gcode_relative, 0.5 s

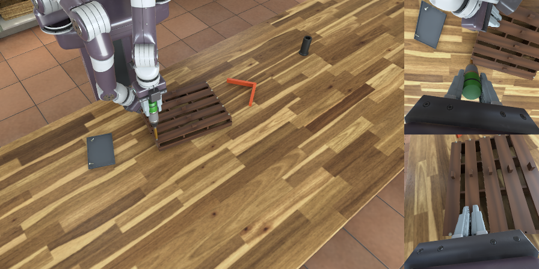R 316 8 61, 0 68 -74, 100 0 0, 8. L 463 -45 209, -3 -1 -100, 0 100 -1, 33. Base. Camera 1205 -315 1022, -54 34 -77, 52 85 1

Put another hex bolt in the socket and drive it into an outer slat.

T1 G91 G1 X0.0 Y0.0 Z0.0 A0.0 B0.0 C0.0 S9.1
T2 G91 G1 X1.1 Y0.6 Z0.9 A0.0 B0.0 C0.0 S0.0
